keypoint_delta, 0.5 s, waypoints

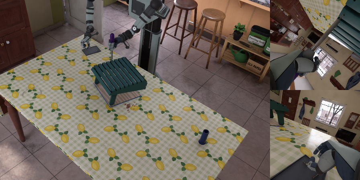R -334 1410 1989, 22 80 -56, -67 -30 -68, 3, tips 15 28 90, 15 51 92, 6 36 62, -8 34 55. L -97 1127 1611, -19 9 -98, 98 -7 -20, 0, tips 29 -53 87, 16 -30 59, 5 -29 58, -8 -26 54. Base. Camera 1449, 5 69 73, 100 -7 0

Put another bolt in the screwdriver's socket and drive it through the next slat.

R500500500t500500500i500500500m500500499r500500500 L498501499501502499501502499t499499499i501492489m501491492r499491489 B500500500
